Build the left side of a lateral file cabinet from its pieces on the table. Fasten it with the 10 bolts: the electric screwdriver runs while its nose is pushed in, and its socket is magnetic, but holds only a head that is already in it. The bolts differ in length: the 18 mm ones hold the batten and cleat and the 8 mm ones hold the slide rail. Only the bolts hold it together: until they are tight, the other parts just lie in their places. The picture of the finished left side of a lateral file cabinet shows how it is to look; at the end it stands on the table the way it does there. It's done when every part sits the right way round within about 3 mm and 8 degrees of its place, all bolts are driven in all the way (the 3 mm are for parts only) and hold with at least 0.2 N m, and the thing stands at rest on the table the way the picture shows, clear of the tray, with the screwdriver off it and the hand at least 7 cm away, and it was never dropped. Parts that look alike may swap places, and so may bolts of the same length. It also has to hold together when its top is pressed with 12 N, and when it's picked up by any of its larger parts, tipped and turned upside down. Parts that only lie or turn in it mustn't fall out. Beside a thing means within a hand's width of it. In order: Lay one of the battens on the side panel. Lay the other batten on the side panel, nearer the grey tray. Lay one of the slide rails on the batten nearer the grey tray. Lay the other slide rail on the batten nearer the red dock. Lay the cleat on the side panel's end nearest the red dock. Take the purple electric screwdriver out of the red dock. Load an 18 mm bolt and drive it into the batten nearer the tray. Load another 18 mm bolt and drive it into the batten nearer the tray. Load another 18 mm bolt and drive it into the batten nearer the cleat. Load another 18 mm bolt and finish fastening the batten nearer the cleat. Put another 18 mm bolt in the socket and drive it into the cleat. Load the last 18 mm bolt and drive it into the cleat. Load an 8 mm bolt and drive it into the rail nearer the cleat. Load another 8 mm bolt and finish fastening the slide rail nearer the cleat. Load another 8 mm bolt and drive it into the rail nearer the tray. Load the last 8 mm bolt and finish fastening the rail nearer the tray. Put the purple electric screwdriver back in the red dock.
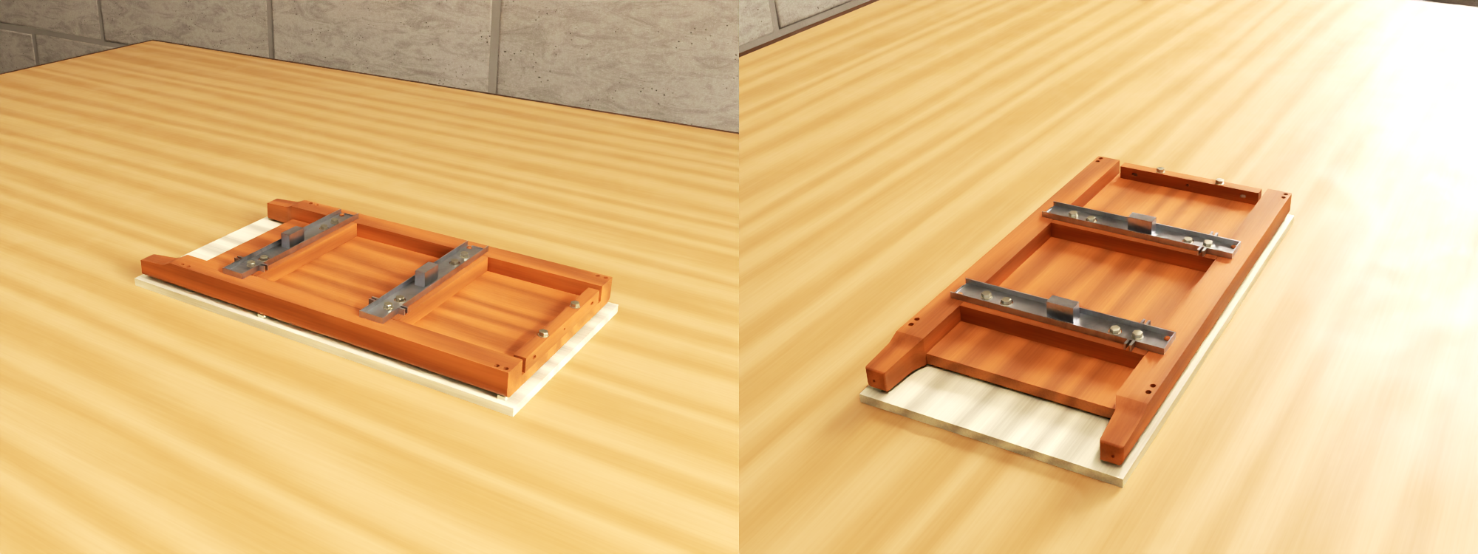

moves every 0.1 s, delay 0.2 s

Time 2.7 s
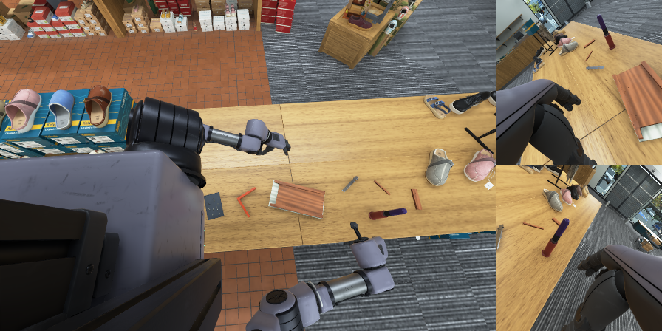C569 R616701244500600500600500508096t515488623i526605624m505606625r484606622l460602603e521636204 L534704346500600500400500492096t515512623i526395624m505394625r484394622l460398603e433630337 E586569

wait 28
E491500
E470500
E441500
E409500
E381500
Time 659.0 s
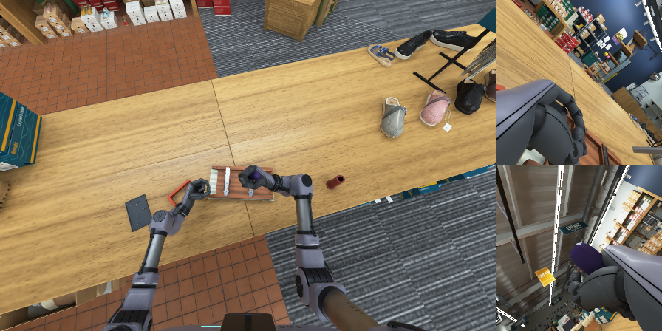C569 R494646285417481447461452579000t535564603i521539566m505538566r489534562l474531559e550652214 L458697298593513534535486407000t515459608i521450609m505456567r488458559l473461554e423648188 E500569

Ri499506493m501509491r501508492l499509488 L453502485
Ri499506493m501509492r501508492l499509488 L454502485
Ri499506493m501509492r501508492l499509488 L454504483
Ri499506493m501509492r501508492l499509488 L455505483
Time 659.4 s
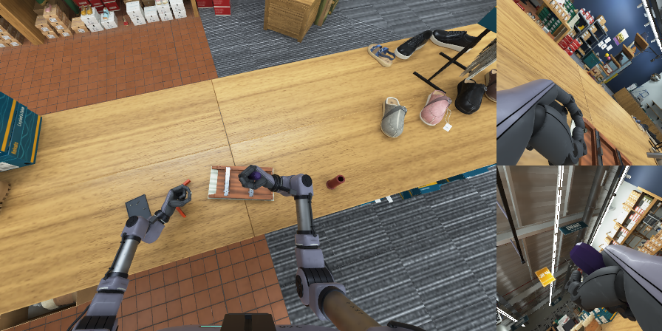C568 R491645291417481447461452579000t535564603i521539566m505538566r489534562l474531559e548651219 L435697296593513534535486407000t515459608i521450609m505456567r488458559l473461554e403640193 E500569

Ri499506493m501509491r501508492l499509488 L454505484
Ri499506493m501509491r501508492l499509488 L454504484500501500500
Ri499506493m501509491r501508492l499509488 L455503484
Ri499506493m501509491r501508492l499509488 L456503485
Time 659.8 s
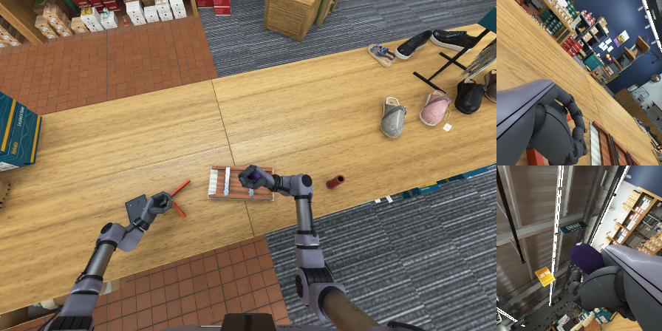C568 R491645291417481447461452579000t535564603i521539566m505538566r489534562l474531559e548651219 L414698289593513534535486407000t515459608i521450609m505456567r488458559l473461554e392633195 E500569

Ri499506493m501509491r501508492l499509488 L459504486
Ri499506493m501509492r501508492l499509488 L469503489
Ri499506493m501509492r501508492l499509488 L480502493
Ri499506493m501509492r501508492l499509488 L490501496
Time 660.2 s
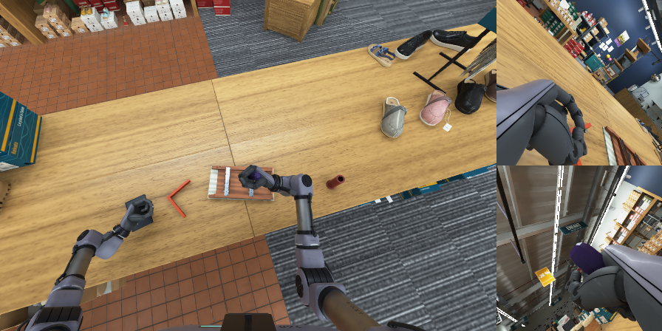C568 R491645291417481447461452579000t535564603i521539566m505538566r489534562l474531559e548651219 L395700282594513533535486407000t515459608i521450609m505456567r488458559l473461554e387630202 E500569

Ri499506493m501509491r501508492l499509488 L495500498
Ri499506493m501509491r501508492l499509488
Ri499506493m501509491r501508492l499509488
Ri499506493m501509491r501508492l499509488
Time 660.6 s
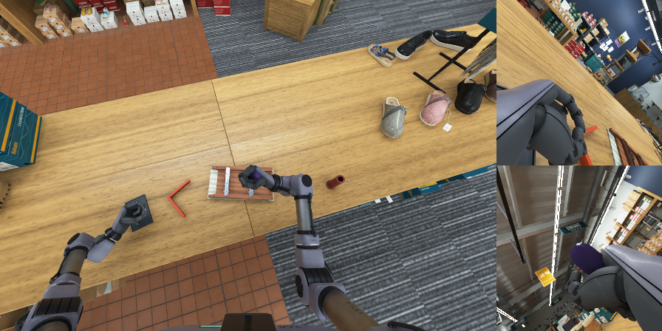C569 R494646285417481447461452579000t535564603i521539566m505538566r489534562l474531559e550652214 L392701274594513533535486407000t515459608i521450609m505456567r488458559l473461554e389631200 E500569

Ri499506493m501509492r501508492l499509488
Ri499506493m501509492r501508492l499509488
Ri499506493m501509492r501508492l499509488
Ri499506493m501509491r501508492l499509488
Ri499506493m501509491r501508492l499509488 B500502500
Ri499506493m501509491r501508492l499509488 B502512501
Ri499506493m501509491r501508492l499509488 B504528503
Ri499506493m501509492r501508492l499509488 B506540504
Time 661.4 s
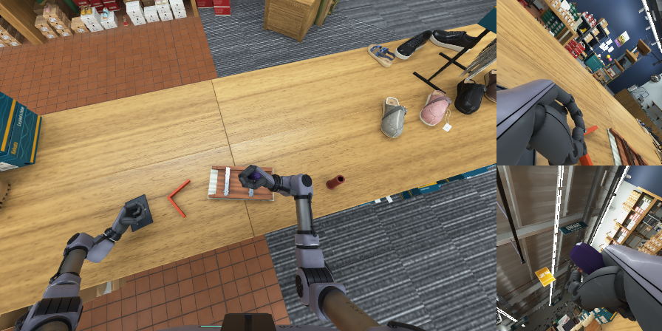C569 R494646285417481447461452579000t535564603i521539566m505538566r489534562l474531559e550652214 L392701274594513533535486407000t515459608i521450609m505456567r488458559l473461554e389631200 E500569

Ri499506493m501509492r501508492l499509488 B506542505
Ri499506493m501509492r501508492l499509488 B504532504
Ri499506493m501509491r501508492l499509488 B502517502
Ri499506493m501509491r501508492l499509488
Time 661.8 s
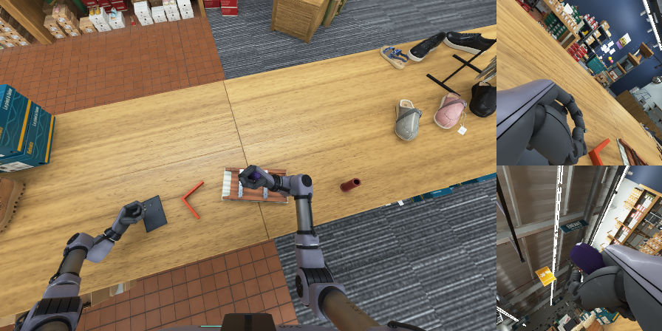C569 R484642285417481447461452579000t535564603i521539566m505538566r489534562l474531559e543648213 L382697274593513533535486407000t515459608i521450609m505456567r488458559l473461554e382627200 E500569

Ri499506493m501509491r501508492l499509488
Ri499506493m501509491r501508492l499509488
Ri499506493m501509492r501508492l499509488
Ri499506493m501509492r501508492l499509488
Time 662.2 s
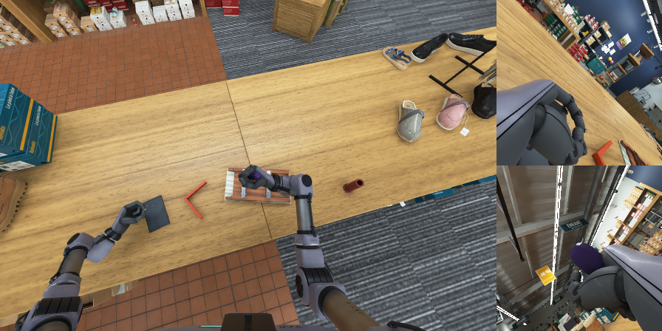C568 R495644292417481447461452579000t535564603i521539566m505538566r489534562l474531559e551650220 L393700281594513533534486407000t515459608i521450609m505456567r488458559l473461554e390629207 E500569

Ri499506493m501509492r501508492l499509488
Ri499506493m501509491r501508492l499509488
Ri499506493m501509491r501508492l499509489
Ri499506493m501509491r501508492l499509489
Ri499506493m501509491r501508492l499509489
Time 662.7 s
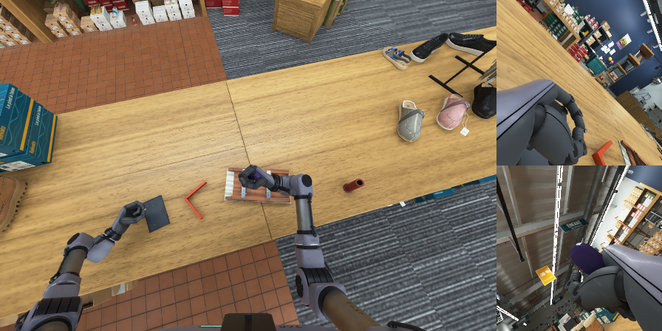C568 R495644292417481447461452579000t535564603i521539566m505538566r489534562l474531559e551650220 L393699281594513533535486407000t515459608i521450609m505456567r488458559l473461554e390629207 E500569

Ri499506493m501509491r501508492l499509488
Ri499506493m501509491r501508492l499509488
Ri499506493m501509491r501508492l499509488
Ri499506493m501509491r501508492l499509488
Ri499506493m501509491r501508491l499509488
Ri499506493m501509491r501508491l499509488
Ri499506493m501509491r501508491l499509488
Ri499506493m501509491r501508492l499509488
Ri499506493m501509492r501508492l499509488
Ri499506493m501509492r501508492l499509488 L500500500499501500500
Ri499506493m501509491r501508492l499509488 L500500501495504500500
Ri499506493m501509491r501508492l499509488 L499500502489508500500
Ri499506493m501509491r501508492l499509488 L499501503484511501500
Ri499506493m501509491r501508491l499509488 L499501504480514503500
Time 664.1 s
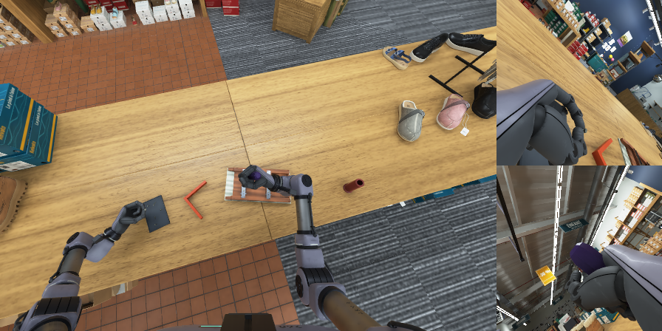C569 R491645289417481447461452579000t535564603i521539566m505538566r489534562l474531559e547651217 L389700278594514530532483407000t515459608i521450609m505456567r488458559l473461554e385629204 E500569

Ri499506492m501509491r501508491l499509488 L499502503478514506500
Ri499506492m501509491r501508491l499509488 L499503503477513508500
Ri499506493m501509491r501508492l499509488 L500504502478512510500
Ri499506493m501509491r501508492l499509488 L500505502479511513500
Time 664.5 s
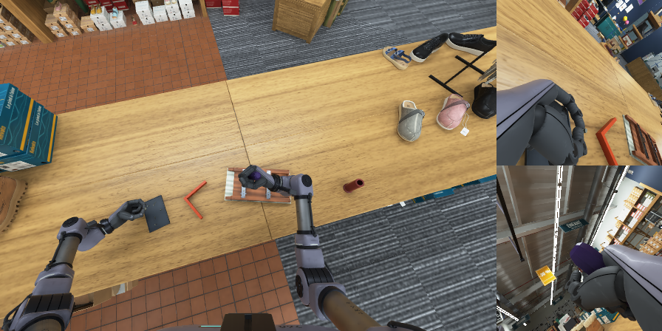C569 R490645289417481447461452579000t535564603i521539566m505538566r489534562l474531559e547651217 L388701278597523506516458411000t515459608i521450609m505456567r488458559l473461554e382626206 E500569

Ri499506493m501509492r501508492l499509488 L500505502480509516500
Ri499506493m501509492r501508492l499509488 L501505502481508518500
Ri499506493m501509491r501508492l499509488 L501506502484506521500
Ri499506493m501509491r501508492l499509488 L501507502487505523500t502495498i500505497m500500499
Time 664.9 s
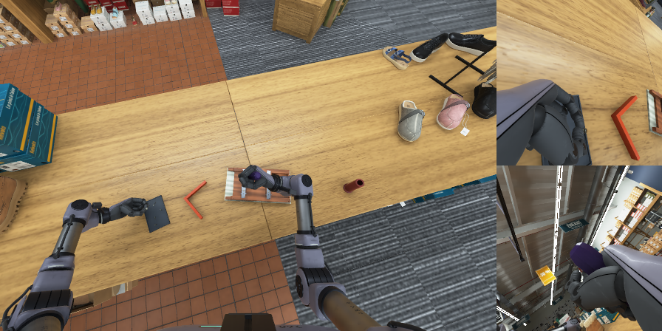C568 R495644292417481447461452579000t535564603i521539566m505538566r489534562l474531559e551650220 L392703281591538482513434426000t515459608i521450609m505456567r488458559l473461554e386625211 E500569

Ri499506493m501509491r501508492l499509488 L502507500490503526500i500506496m500500498r500500499l500500499
Ri499506493m501509491r501508492l499509488 L503507499494501526500t502494497r500499498
Ri499506493m501509491r501508491l499509488 L502507498498500526500t501494497m500499498l500499498
Ri499506493m501509491r501508491l499509488 L502508498502499527500m500499498r500499498
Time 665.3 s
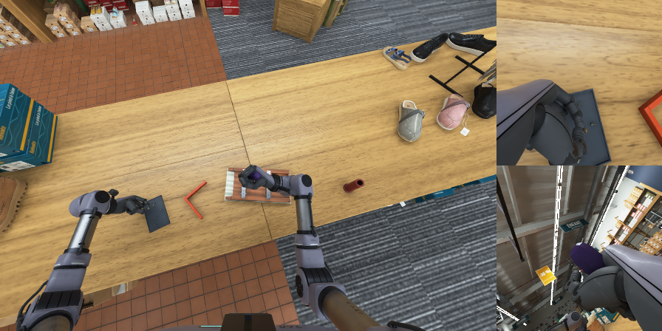C568 R495644292417481447461452579000t535564603i521539566m505538566r489534562l474531559e551650220 L392707281572561466533428439000t515458608i521451609m505456566r488458559l473461553e391630209 E500569

Ri499506493m501509491r501508491l499509488 L503508498505498527500
Ri499506493m501509492r501508492l499509488 L504509497508497526500m500500499r500500499l500500499
Ri499506493m501509492r501508492l499509488 L504510497512497524500r500500499
Ri499506493m501509492r501508492l499509488 L504512496514497523500
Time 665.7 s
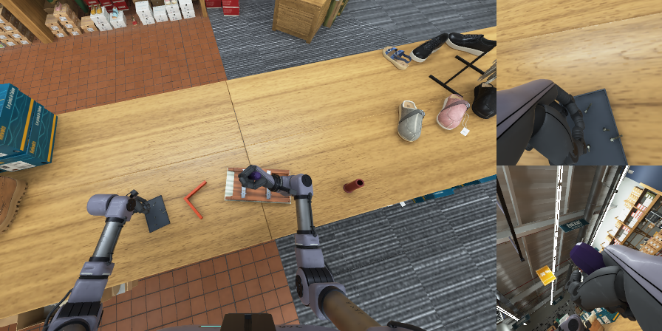C568 R495644292417481447461452579000t535564603i521539566m505538566r489534562l474531559e551650220 L391710281543585469560447440000t515458608i521451609m505455564r488457557l472460552e401637202 E500569

Ri499506493m501509491r501508492l499509488 L503512495515498521500
Ri499506493m501509491r501508492l499509488 L503512495515498518500
Ri499506493m501509491r501508492l499509488 L502513495511499513500
Ri499507493m501509491r501508492l499509488 L502513496506500506500
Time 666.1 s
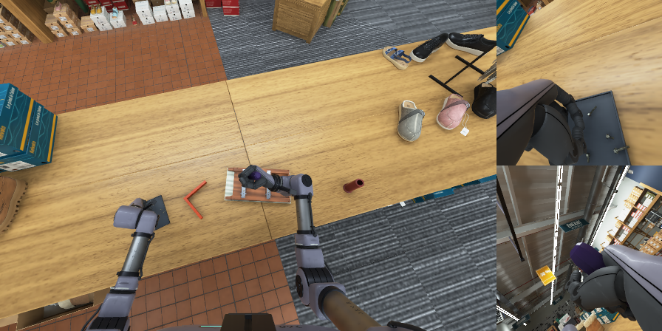C569 R491645289417481447461452579000t535564603i521539566m505538566r489534562l474531559e547651217 L386715277513598488575483436000t515458608i521451609m505455563r488457556l472460551e412644188 E500569

Ri499507493m501509491r501508491l499509488 L501510499503500502500
Ri499506493m501509491r501508491l499509488 L500505500501500501500
Ri499506493m501509491r501508491l499509488 L501503500t501498498i500502498m500501502r500501502l500501502
Ri499506493m501509491r501508492l499509488 Lt501503500i501496500m500501507r500501505l500501504
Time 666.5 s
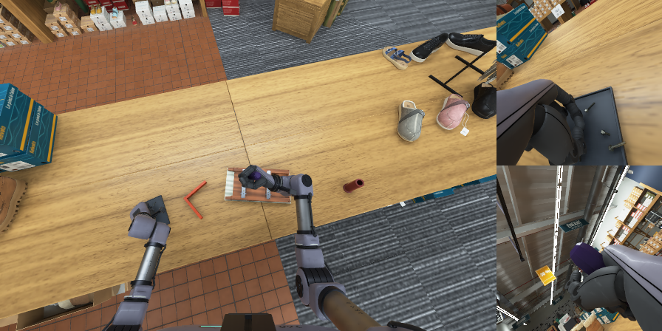C568 R495644292417481447461452579000t535564603i521539566m505538566r489534562l474531559e551650220 L391719280500600499577499436000t515458608i521451609m505455563r488457556l472460551e423645188 E500569

Ri499506493m501509491r501508492l499509488 Lt501506501i501492501m500500508r500504507l500501506
Ri499506493m501509491r501508492l499509488 Li501492501m500499507r500502507l500500506
Ri499506493m501509491r501508492l499509488 Lt500504501m500500505r500501506l500501504
Ri499506493m501509491r501508492l499509488 Li500498500l500501503
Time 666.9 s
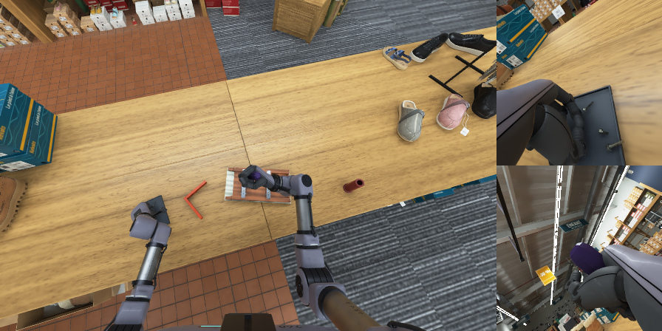C568 R495644292417481447461452579000t535564603i521539566m505538566r489534562l474531559e551650220 L391720280500600500577500436000t516460608i521448609m505456569r489459560l473461555e424645188 E500569

Ri499506493m501509491r501508492l499509488
Ri499506493m501509491r501508491l499509488
Ri499506493m501509491r501508491l499509488
Ri499506493m501509491r501508491l499509487 L500498500
Ri499506493m501509492r501508492l499509487 L499492499
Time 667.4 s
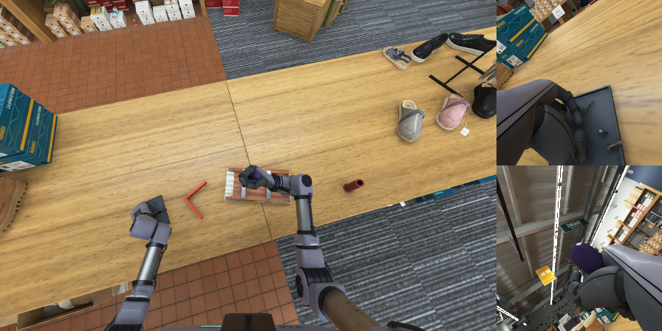C568 R495644292417481447461452579000t535564603i521539566m505538566r489534562l474531559e551650220 L391720280500600500577500436000t516464608i522443609m505456574r489460566l473462560e424645188 E500569

Ri499506493m501509492r501508492l499509488 L498486497
Ri499506493m501509492r501508492l499509488 L497486496
Ri499506493m501509491r501508492l499509488 L498488496
Ri499506493m501509491r501508492l499509488 L499492497
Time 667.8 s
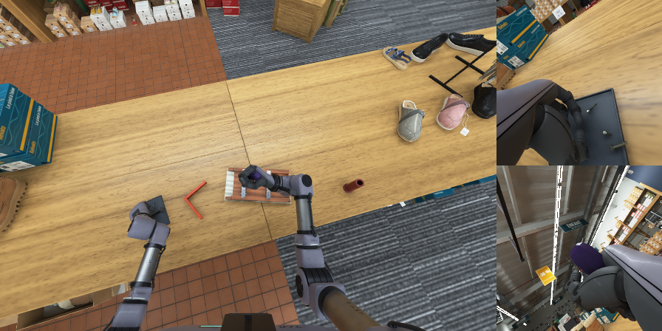C568 R495644292417481447461452579000t535564603i521539566m505538566r489534562l474531559e551650220 L391716279500600500577500436000t516464609i522443609m505456574r489460566l473462560e422644186 E500569

Ri499506493m501509491r501508492l499509488 L499497498
Ri499506493m501509491r501508492l499509488
Ri499506493m501509492r501508492l499509488
Ri499506493m501509492r501508492l499509488
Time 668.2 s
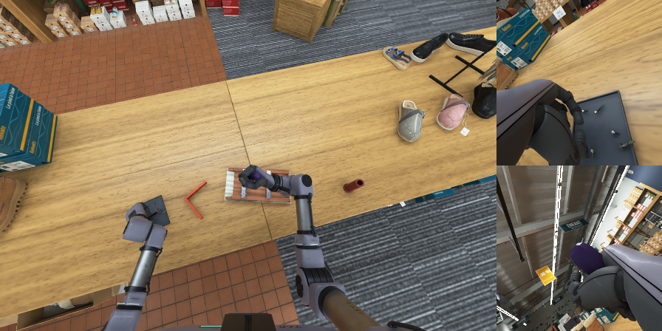C568 R495644292417481447461452579000t535564603i521539566m505538566r489534562l474531559e551650220 L390713278500600500577500436000t516464609i522443609m505456574r489460566l473462560e420643184 E500569

Ri499506493m501509492r501508492l499509488
Ri499506493m501509491r501508492l499509488
Ri499506493m502509491r501508492l499509488
Ri499506493m502509491r501508492l499509488
Ri499506493m502509491r501508492l499509488
Ri499506493m502509492r501508492l499509488
Ri499506493m502509492r501508492l499509488
Ri499506493m502509492r501508492l499509488
Ri499506493m502509491r501508492l499509488
Ri499506493m502509491r501508492l499509488
Ri499506493m502509491r501508492l499509488
Ri499506493m502509491r501508492l499509488
Ri499506493m502509491r501508492l499509488
Ri499506493m502509492r501508492l499509488
Ri499506493m502509492r501508492l499509488
Ri499506493m502509492r501508492l499509488
Ri499506493m502509491r501508492l499509488
Ri499506493m502509491r501508492l499509488
Ri499506493m502509491r501508492l499509488
Ri499506493m502509491r501508492l499509488
Ri499506493m502509492r501508492l499509488
Ri499506493m502509492r501508492l499509488
Ri499506493m502509492r501508492l499509488
Ri499506493m502509491r501508492l499509488
Ri499506493m502509491r501508492l499509488
Ri499506493m502509491r501508492l499509488
Ri499506493m502509491r501508492l499509488
Ri499506493m502509491r501508492l499509488
Ri499506493m502509492r501508492l499509489
Ri499506493m502509492r501508492l499509489
Ri499506493m502509492r501508492l499509489
Ri499506493m502509491r501508492l499509488
Ri499506493m502509491r501508492l499509488
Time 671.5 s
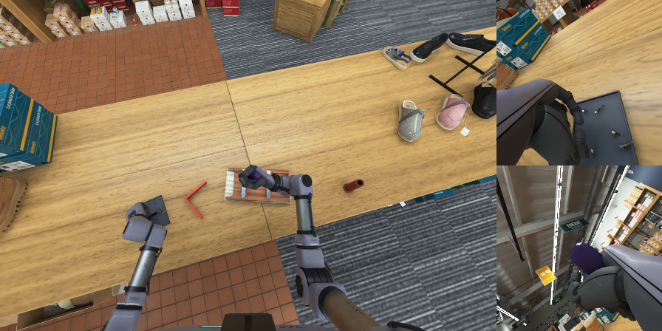C568 R495644292417481447461452579000t535564603i521539566m505538566r489534562l474531559e551650220 L390713278500600500577500436000t516464609i522443609m505456574r489460566l473462560e420643184 E500569

Ri499506493m502509491r501508492l499509488
Ri499506493m502509491r501508491l499509488
Ri499506493m502509491r501508491l499509488
Ri499506493m502509491r501508491l499509488
Ri499506493m502509491r501508492l499509488
Ri499506493m502509491r501508492l499509488
Ri499506493m502509491r501508492l499509488
Ri499506493m502509491r501508492l499509488
Ri499506493m502509491r501508492l499509488
Ri499506493m502509491r501508492l499509488
Ri499506493m502509491r501508491l499509488
Ri499506493m502509491r501508491l499509488
Ri499506493m502509491r501508491l499509488
Ri499506493m502509491r501508492l499509488
Ri499506493m502509491r501508492l499509488
Ri499506493m502509491r501508492l499509488
Ri499506493m502509491r501508492l499509488
Ri499506493m502509491r501508492l499509488
Ri499506493m502509491r501508491l499509488
Ri499506493m502509491r501508491l499509488
Ri499506493m502509491r501508491l499509488
Ri499506493m502509491r501508492l499509488
Ri499506493m502509491r501508492l499509488
Ri499506493m502509491r501508492l499509488
Ri499506493m502509491r501508492l499509488
Ri499506493m502509491r501508492l499509488 L500500500501504499500
Ri499506493m502509492r501508491l499509488 L501500500502511498500
Ri499506493m502509492r501508491l499509488 L503500500502517497500
Ri499506493m502509491r501508491l499509488 L506501501502523496500
Ri499506493m502509491r501508492l499509488 L508501502502527495500
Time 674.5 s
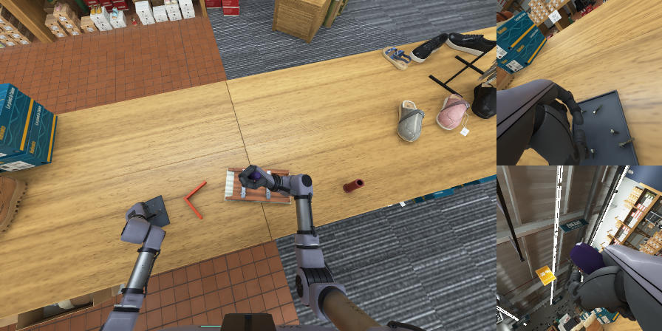C568 R495644292417481447461452579000t535564603i521539566m505538566r489534562l474531559e551650220 L390713278501600501572500430000t516464609i522443609m505456574r489460566l473462560e418641182 E500569

Ri499506493m502509491r501508492l499509488 L509501501502528494500
Ri499506493m502509491r501508492l499509488 L509502502502528494500
Ri499506493m502509491r501508492l499509488 L510503502501528494500
Ri499506493m502509491r501508491l499509488 L510504502500528493500
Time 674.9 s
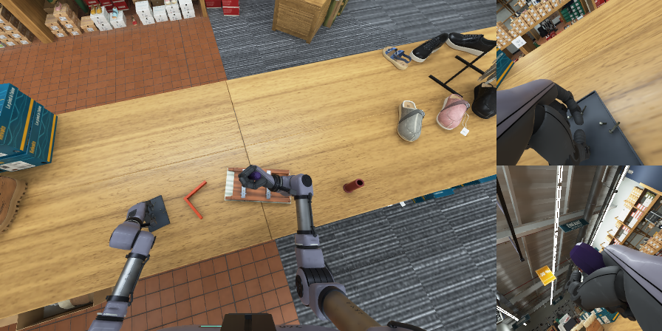C568 R495644292417481447461452579000t535564603i521539566m505538566r489534562l474531559e551650220 L394714278509600502541498409000t516464609i522443609m505456574r489460566l473462560e410636180 E500569

Ri499506493m502509491r501508491l499509488 L509504503499528493500
Ri499506493m502509491r501508491l499509488 L509505503498528494500
Ri499506493m502509491r501508492l499509487 L510505503498526495500
Ri499506493m502509491r501508492l499509487 L509505503499520495500
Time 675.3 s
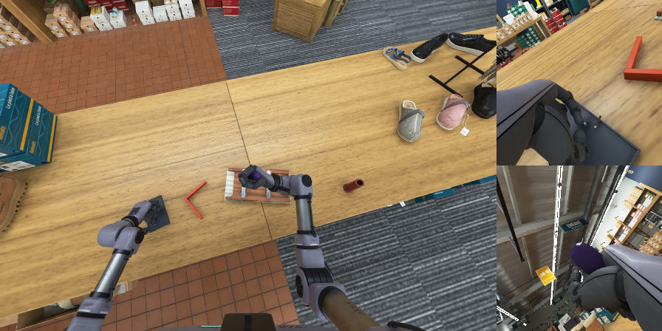C568 R495644292417481447461452579000t535564603i521539566m505538566r489534562l474531559e551650220 L398716279517598497500496400000t516464609i522443609m505456574r489460566l473462560e400632184 E500569

Ri499506493m502509491r501508492l499509488 L506506502499513496500
Ri499506493m502509492r501508492l499509488 L503506501499507498500
Ri499506493m502509492r501508492l499509488 L502504500
Ri499506493m502509492r501508492l499509488 L500502499
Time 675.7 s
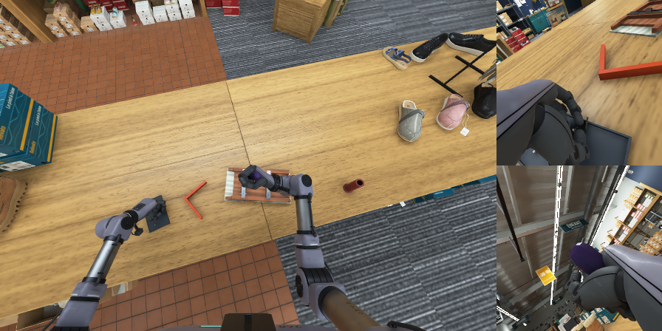C568 R495644292417481447461452579000t535564603i521539566m505538566r489534562l474531559e551650220 L402718280521597489470496405000t516464609i522443609m505456574r489460566l473462560e397633192 E500569

Ri499506493m502509491r501508492l499509488 L499501497
Ri499506493m502509491r501508492l499509488 L498500496
Ri499506493m502509491r501508492l499509488 L498500496
Ri499506493m502509491r501508492l499509488 L498500497
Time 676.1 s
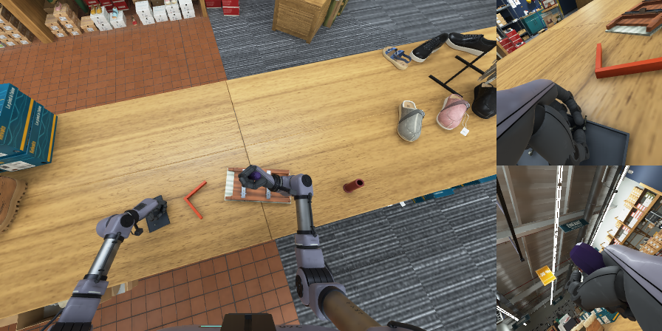C568 R495644292417481447461452579000t535564603i521539566m505538566r489534562l474531559e551650220 L402719279521597488468496405000t516464609i522443609m505456574r489460566l473462560e397633193 E500569

Ri499506493m502509492r501508492l499509488 L498500497
Ri499506493m502509492r501508492l499509488 L497500496
Ri499506493m502509492r501508492l499509488 L497500496
Ri499506493m502509491r501508492l499509488 L497499496
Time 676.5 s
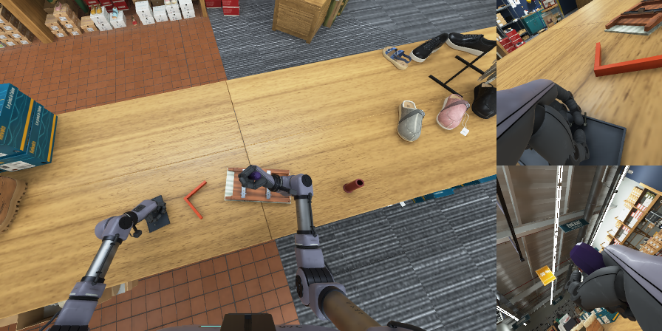C568 R495644292417481447461452579000t535564603i521539566m505538566r489534562l474531559e551650220 L401719278521597488468496405000t516464609i522443609m505456574r489460566l473462560e396632192 E500569

Ri499506493m502509491r501508492l499509488 L498499496
Ri499506493m502509491r501508492l499509488 L498500496
Ri499506493m502509491r501508492l499509488 L498501496
Ri499506493m502509491r501508492l499509488 L498501496
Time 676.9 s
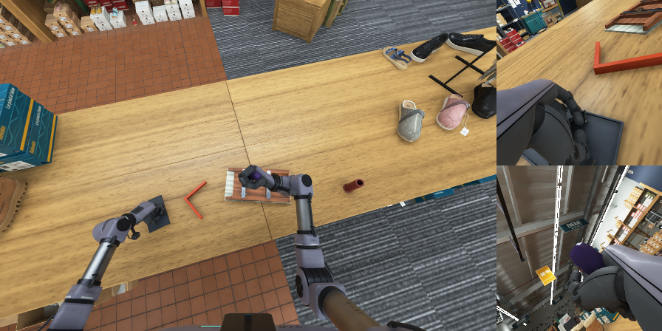C568 R495644292417481447461452579000t535564603i521539566m505538566r489534562l474531559e551650220 L400719276521597488468496405000t516464609i522443609m505456574r489460566l473462560e395630191 E500569

Ri499506493m502509492r501508492l499509488 L498500496
Ri499506493m502509492r501508492l499509488 L498500496
Ri499506493m502509492r501508492l499509488 L497500496
Ri499506493m502509491r501508492l499509488 L496496498
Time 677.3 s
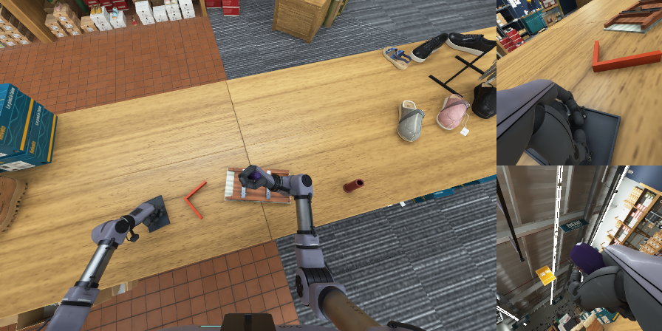C568 R495644292417481447461452579000t535564603i521539566m505538566r489534562l474531559e551650220 L399719274521597488468496405000t516464609i522443609m505456574r489460566l473462560e394629190 E500569

Ri499506493m502509491r501508492l499509488 L495489501
Ri499506493m502509491r501508492l499509488 L494486502
Ri499506493m502509491r501508492l499509488 L492488502
Ri499506493m502509491r501508492l499509488 L494492502
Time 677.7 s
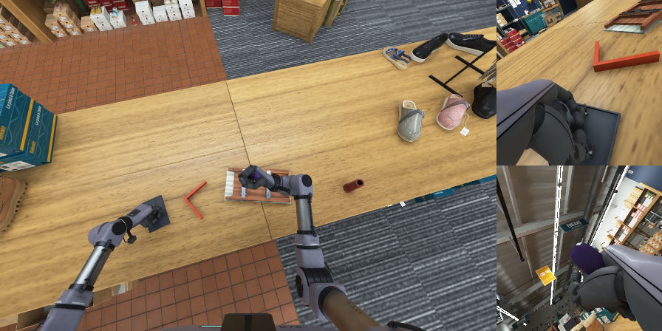C569 R491645289417481447461452579000t535564603i521539566m505538566r489534562l474531559e547651217 L393718270521597488468496405000t516464609i522443609m505456574r489460566l473462560e387627185 E500569

Ri499506493m502509492r501508492l499509488 L497496501
Ri499506493m502509492r501508492l499509488 L499498500
Ri499506493m502509492r501508492l499509488 L499500500
Ri499506493m502509491r501508492l499509488
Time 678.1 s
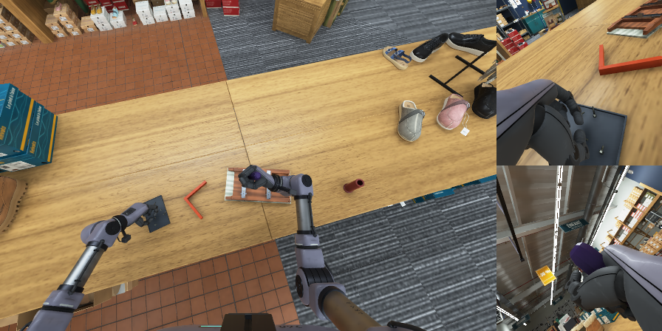C568 R495644292417481447461452579000t535564603i521539566m505538566r489534562l474531559e552650220 L395713274521597488468496405000t516464609i522443609m505456574r489460566l473462560e388623189 E500569

Ri499506493m502509491r501508492l499509488
Ri499506493m502509491r501508492l499509488
Ri499506493m502509491r501508492l499509488
Ri499506493m502509491r501508492l499509488
Ri499506493m502509492r501508492l499509488
Ri499506493m502509492r501508492l499509488
Ri499506493m502509492r501508492l499509488
Ri499506493m502509491r501508492l499509488
Ri499506493m502509491r501508492l499509488
Ri499506493m502509491r501508492l499509488
Ri499506493m502509491r501508492l499509489
Ri499506493m502509491r501508492l499509489
Ri499506493m502509491r501508492l499509489
Ri499506493m502509491r501508492l499509488
Ri499506493m502509491r501508492l499509488
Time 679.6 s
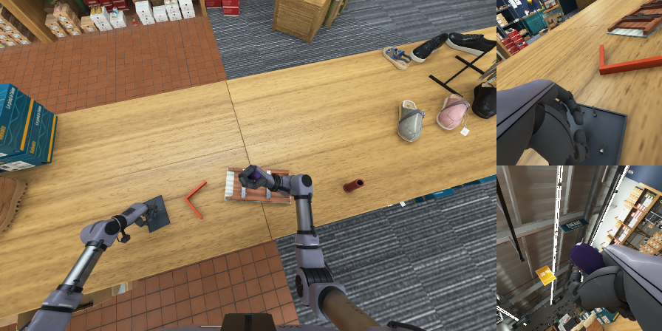C568 R495644292417481447461452579000t535564603i521539566m505538566r489534562l474531559e551650220 L395713274521597488468496405000t516464609i522443609m505456574r489460566l473462560e387623189 E500569

Ri499506493m502509492r501508492l499509488
Ri499506493m502509492r501508491l499509488
Ri499506493m502509491r501508491l499509488
Ri499506493m502509491r501508491l499509488
Ri499506493m502509491r501508492l499509488
Ri499506493m502509491r501508492l499509488
Ri499506493m502509491r501508492l499509488
Ri499506493m502509491r501508492l499509488
Ri499506493m502509491r501508492l499509488
Ri499506493m502509491r501508492l499509488
Ri499506493m502509491r501508491l499509488
Ri499506493m502509491r501508491l499509488
Ri499506493m502509491r501508491l499509488
Ri499506493m502509491r501508492l499509488
Ri499506493m502509491r501508492l499509488
Ri499506493m502509491r501508492l499509488
Ri499506493m502509491r501508492l499509488
Ri499506493m502509491r501508492l499509488
Ri499506493m502509491r501508492l499509488
Ri499506493m502509492r501508491l499509488
Ri499506493m502509492r501508491l499509488
Ri499506493m502509491r501508491l499509488
Ri499506492m502509491r501508492l499509488
Ri499506492m502509491r501508492l499509488
Ri499506493m502509491r501508492l499509488
Ri499506493m502509491r501508492l499509488
Ri499506493m502509491r501508492l499509488 L501498501500503501500t500499500i500501500
Ri499506493m502509491r501508492l499509488 L503496502501509501500t500496498i500503498m500500499r500500499l500500499
Ri499506493m502509491r501508492l499509488 L506496504502516502500t501493497i500505497m500500497r500500497l500500497
Ri499506493m502509492r501508492l499509488 L508498506502523503500i500505497
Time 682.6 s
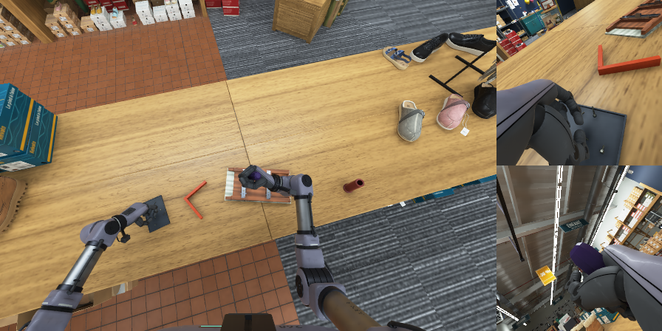C569 R491645289417481447461452579000t535564603i521539566m505538566r489534562l474531559e547651217 L391714270520597488465496407000t516464609i522443609m505456574r489460566l473462560e383624186 E500569

Ri499506493m502509492r501508491l499509488 L509499506502528503500m500500497r500500497
Ri499506493m502509491r501508491l499509488 L509498507503529503500t499504502i500498503m500500503r500500502l500500502
Ri499506493m502509491r501508491l499509488 L508499507504529502500i500497503
Ri499506493m502509491r501508492l499509488 L509500507504529502500m500500503
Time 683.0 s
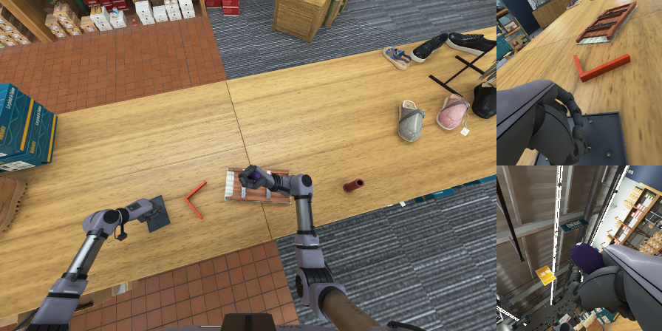C569 R490645289417481447461452579000t535564603i521539566m505538566r489534562l474531559e547651217 L394713273511598486434497425000t516459606i521447607m505456571r489460563l473462557e384627192 E500569

Ri499506493m502509491r501508492l499509488 L509500506504529502500l500500501
Ri499506493m502509491r501508492l499509488 L509500506504529501500
Ri499506493m502509491r501508492l499509488 L509500506504530501500
Ri499506493m502509491r501508492l499509488 L508500505504530500500
